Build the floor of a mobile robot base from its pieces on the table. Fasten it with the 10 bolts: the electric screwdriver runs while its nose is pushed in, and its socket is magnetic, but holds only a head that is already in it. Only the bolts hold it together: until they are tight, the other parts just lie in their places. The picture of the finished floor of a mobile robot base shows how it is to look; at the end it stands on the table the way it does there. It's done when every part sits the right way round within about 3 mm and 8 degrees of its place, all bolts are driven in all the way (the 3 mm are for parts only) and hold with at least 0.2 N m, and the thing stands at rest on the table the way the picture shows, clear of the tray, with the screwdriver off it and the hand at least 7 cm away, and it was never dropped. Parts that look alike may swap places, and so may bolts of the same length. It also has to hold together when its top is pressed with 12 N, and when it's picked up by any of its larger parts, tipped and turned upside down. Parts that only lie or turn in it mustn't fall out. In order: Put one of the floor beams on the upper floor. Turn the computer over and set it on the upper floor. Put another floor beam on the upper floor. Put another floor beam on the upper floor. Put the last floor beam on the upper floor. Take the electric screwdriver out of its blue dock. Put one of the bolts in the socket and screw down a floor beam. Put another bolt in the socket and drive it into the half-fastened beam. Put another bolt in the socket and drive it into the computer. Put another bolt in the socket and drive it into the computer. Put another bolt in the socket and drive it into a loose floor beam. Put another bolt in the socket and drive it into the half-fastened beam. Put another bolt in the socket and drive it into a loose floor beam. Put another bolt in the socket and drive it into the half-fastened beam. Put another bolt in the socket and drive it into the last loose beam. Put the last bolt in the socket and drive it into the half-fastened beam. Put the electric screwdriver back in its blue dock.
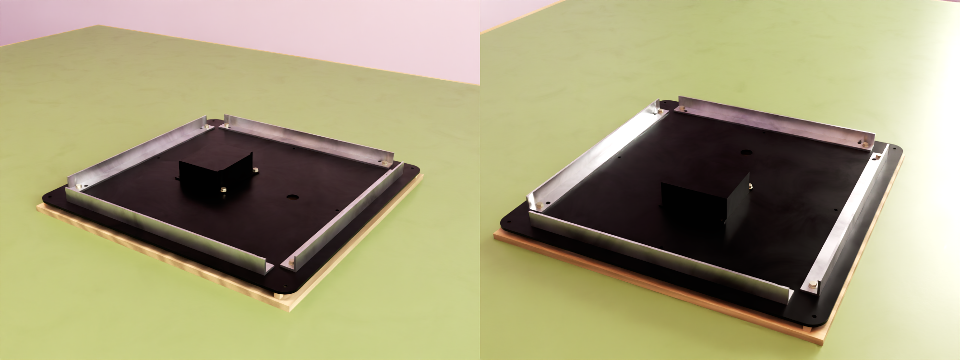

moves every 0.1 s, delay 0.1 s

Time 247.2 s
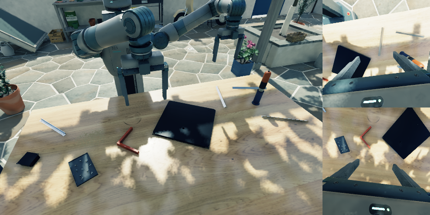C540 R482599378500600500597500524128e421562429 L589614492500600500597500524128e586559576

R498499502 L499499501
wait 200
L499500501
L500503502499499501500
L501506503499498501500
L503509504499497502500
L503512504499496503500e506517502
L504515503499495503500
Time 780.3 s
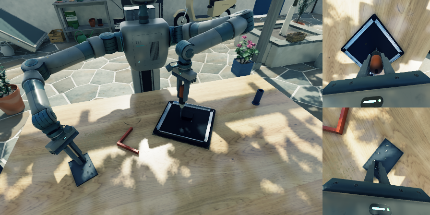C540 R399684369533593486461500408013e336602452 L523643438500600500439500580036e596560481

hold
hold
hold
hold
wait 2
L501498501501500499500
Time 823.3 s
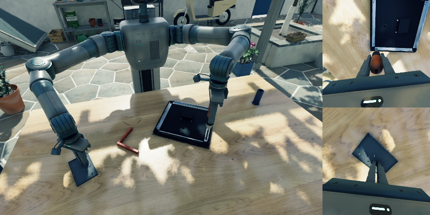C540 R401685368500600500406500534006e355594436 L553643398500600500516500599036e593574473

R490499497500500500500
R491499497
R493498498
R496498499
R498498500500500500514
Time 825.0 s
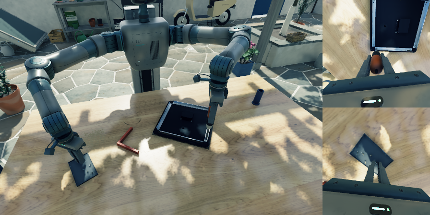C540 R399680370502600506406500534013e354593437 L552643398500600500516500599036e593574473

R504492511505500498500
hold
hold
hold
hold
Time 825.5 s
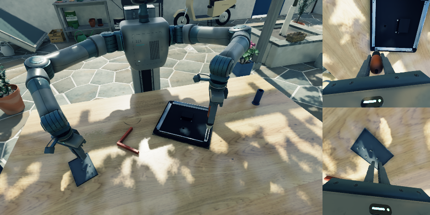C540 R400678372504599510406500534013e354593437 L552643398500600500516500599036e593574473

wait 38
L500499501
R500501501 L500502501
R500503501 L500506501
R500508500 L500506501
R500511500499501500500 L500505501
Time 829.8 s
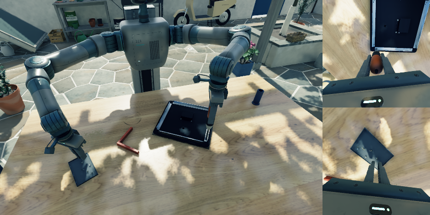C540 R400680372504599510406500534013e354593437 L552644398501600500516500599036e593575473

R500513500 L500505501
R499511500
R499508501 L500504502
R500505501
R501503501 L500504501
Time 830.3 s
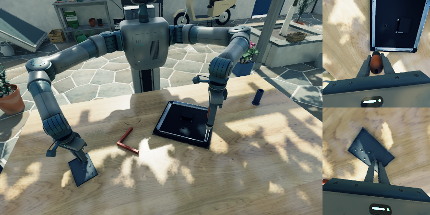C540 R399684372504599510406500535013e354595437 L552645398501600500516500599036e593575473

L501504501
hold
L500504501
L500504501
L500504501
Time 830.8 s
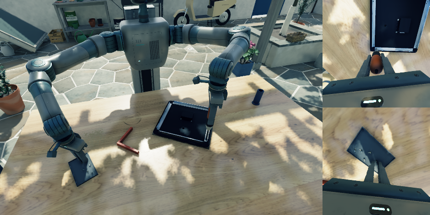C540 R399685372504599510406500535013e355596437 L552645398501600500516500599036e593576472

L500504501
hold
L500504501
hold
hold
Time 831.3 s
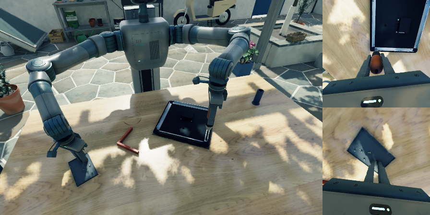C540 R399685372504599510406500535013e355596437 L552645397501600500516499599036e593576472

hold
hold
hold
hold
hold
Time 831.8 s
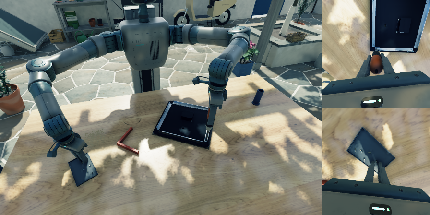C540 R399685372504599510406500535013e355596437 L552645397501600500516499599036e593576472

hold
hold
hold
hold
hold
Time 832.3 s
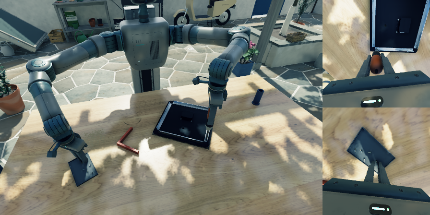C540 R399685372504599510406500535013e355596437 L552646397501600500516499599036e593576472

hold
hold
hold
hold
hold
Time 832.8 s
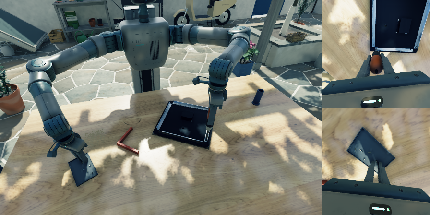C540 R399685372504599510406500535013e355596437 L552646398501600500516499599036e593576472

hold
hold
hold
hold
hold
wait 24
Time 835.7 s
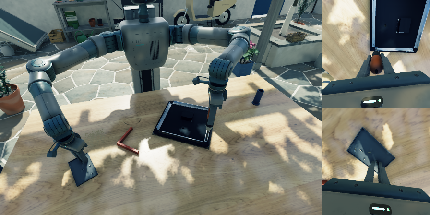C540 R399685372504599510406500535013e354596437 L552646397501600500516499599036e593576472

hold
hold
hold
hold
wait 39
R500498500
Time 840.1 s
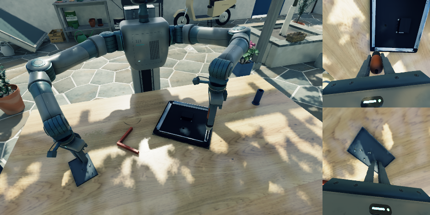C540 R399685372504599510406500535013e354596437 L552646397501600500516499599036e593576472

hold
hold
R501499500
R501500501
R501501501
hold
